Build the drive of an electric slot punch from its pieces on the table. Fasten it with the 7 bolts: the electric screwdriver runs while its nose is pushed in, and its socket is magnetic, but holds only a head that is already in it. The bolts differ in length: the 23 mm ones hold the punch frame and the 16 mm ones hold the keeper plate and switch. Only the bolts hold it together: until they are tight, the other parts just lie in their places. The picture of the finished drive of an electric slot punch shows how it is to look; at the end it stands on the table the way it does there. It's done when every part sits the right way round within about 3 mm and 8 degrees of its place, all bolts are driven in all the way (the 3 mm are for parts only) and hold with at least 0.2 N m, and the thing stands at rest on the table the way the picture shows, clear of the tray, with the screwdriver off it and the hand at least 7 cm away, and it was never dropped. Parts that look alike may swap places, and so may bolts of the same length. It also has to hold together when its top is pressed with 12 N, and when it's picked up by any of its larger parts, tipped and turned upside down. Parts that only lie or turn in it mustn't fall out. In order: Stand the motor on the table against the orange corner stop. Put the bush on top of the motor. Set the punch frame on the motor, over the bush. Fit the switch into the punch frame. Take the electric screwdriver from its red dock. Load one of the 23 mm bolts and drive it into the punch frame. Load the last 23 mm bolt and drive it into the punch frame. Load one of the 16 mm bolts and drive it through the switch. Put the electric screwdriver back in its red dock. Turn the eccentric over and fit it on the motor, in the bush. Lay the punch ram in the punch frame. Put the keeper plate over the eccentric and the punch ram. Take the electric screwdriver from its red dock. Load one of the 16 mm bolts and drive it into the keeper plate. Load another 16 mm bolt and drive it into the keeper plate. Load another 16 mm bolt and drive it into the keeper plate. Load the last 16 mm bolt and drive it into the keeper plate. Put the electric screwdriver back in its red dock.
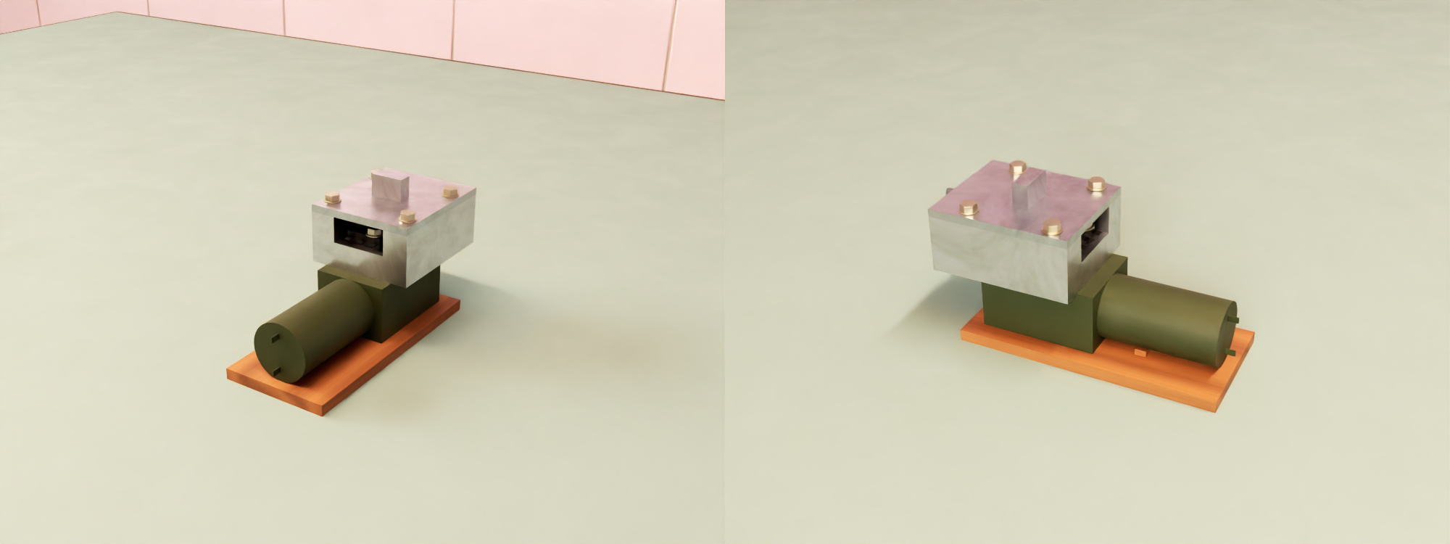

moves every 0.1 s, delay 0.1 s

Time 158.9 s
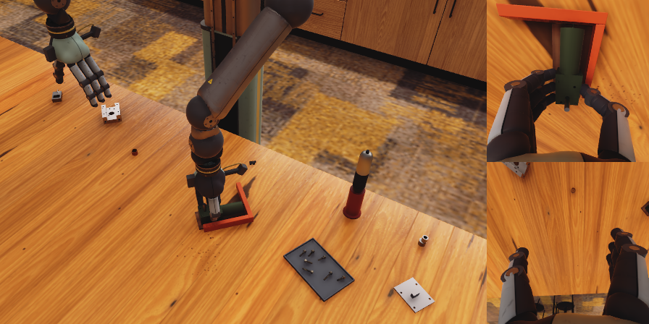C544 R399658485500600500584500446126t500425645i523574647m500574647r477574647e369560547 L481720439500600501526501404036t500527644i523474647m500474647r477474647e525598472

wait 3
Lt500480494i500512497m500512497r500512497
Lt500491498i500506499m500506499r500506499
Lt500501500i500500501m500500501r500500501
Li500499500m500499500r500499500
Lt500501500
L501501501i500500499m500499499r500499499
Lt500502500i500499500m500499500r500499500
Lt500506500i500494500m500494500r500494500
Lt500509500i500492500m500492500r500492500
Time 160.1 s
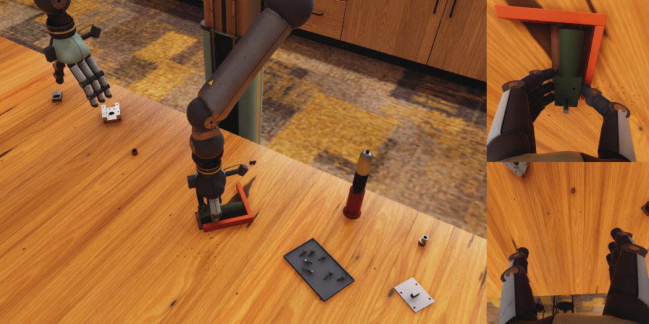C544 R400658484500600500584500446126t500425645i523574647m500574647r477574647e369560547 L482721439501600501526501404041t500530644i523471647m500471647r477471647e525598472

Lm500494500r500494500
Lt500504501i500497500m500497500r500497500
hold
Li500501500
L500498501
L500496501
L500492501
